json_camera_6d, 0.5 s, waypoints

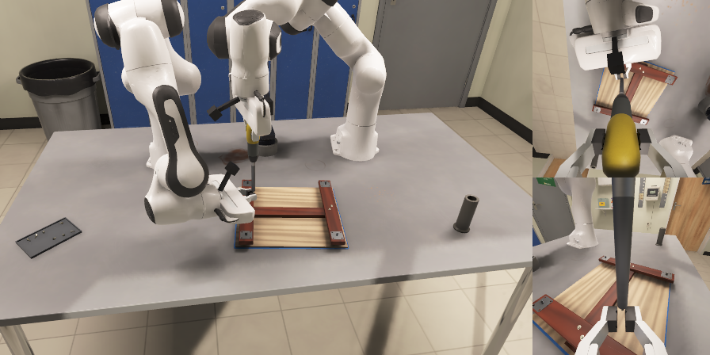R -45 48 1159, 87 -12 48, 47 49 -73, 8. L -36 -117 1054, 1 84 55, -33 -51 79, 34. Camera 1576, 2 -84 -55
{"right": {"position": [-0.045, 0.048, 1.159], "rotation": [0.146, -0.864, -0.481, 0.475, 0.488, -0.732], "gripper": 0.008}, "left": {"position": [-0.036, -0.117, 1.054], "rotation": [-0.944, 0.188, -0.271, -0.330, -0.513, 0.793], "gripper": 0.034}}

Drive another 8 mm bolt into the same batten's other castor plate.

{"right": {"position": [-0.081, 0.053, 1.143], "rotation": [0.170, -0.859, -0.483, 0.475, 0.501, -0.723], "gripper": 0.009}, "left": {"position": [-0.038, -0.106, 1.042], "rotation": [-0.944, 0.189, -0.270, -0.330, -0.516, 0.790], "gripper": 0.000}}
